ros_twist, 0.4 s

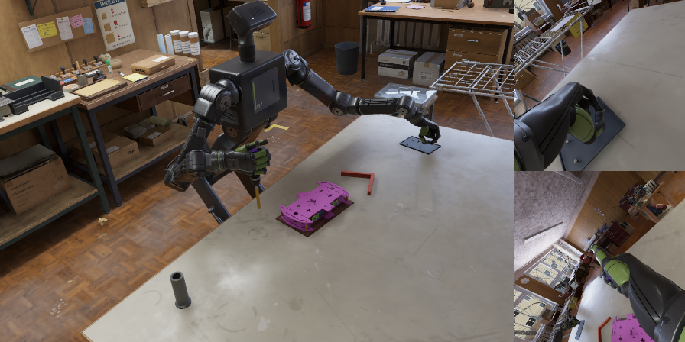R 405 -366 1119, 25 97 4, 97 -25 -1, 0, tips 66 95 80, 22 49 79, 5 47 78, -12 45 78, -30 50 79. L 599 478 782, 19 -12 -97, -48 -87 1, 0, tips 18 -41 105, 20 -54 107, 6 -45 63, -10 -43 56, -22 -41 51. Base. Camera 1193 -1265 1759, -59 62 -52, 76 64 -9

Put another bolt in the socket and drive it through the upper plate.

right_twist: {linear: {x: 0.094, y: 0.144, z: 0.028}, angular: {x: 0.30, y: 0.05, z: -0.13}}
right_gripper: {position: 0.000}
right_thumb: {thumb_x: 0.000, thumb_y: 0.000, thumb_z: 0.000}
right_index: {index_x: 0.000, index_y: 0.000, index_z: 0.000}
right_middle: {middle_x: 0.000, middle_y: 0.000, middle_z: 0.000}
right_ring: {ring_x: 0.000, ring_y: -0.003, ring_z: -0.001}
right_little: {little_x: 0.000, little_y: 0.000, little_z: 0.000}
left_twist: {linear: {x: -0.007, y: -0.067, z: 0.141}, angular: {x: -0.34, y: -0.22, z: -0.46}}
left_gripper: {position: 0.000}
left_thumb: {thumb_x: 0.000, thumb_y: 0.000, thumb_z: 0.000}
left_index: {index_x: 0.000, index_y: 0.000, index_z: 0.000}
left_middle: {middle_x: 0.000, middle_y: 0.000, middle_z: 0.000}
left_ring: {ring_x: 0.000, ring_y: 0.000, ring_z: 0.000}
left_little: {little_x: 0.000, little_y: 0.000, little_z: 0.000}
cmd_vel: {linear: {x: 0.000, y: 0.000}, angular: {z: 0.000}}
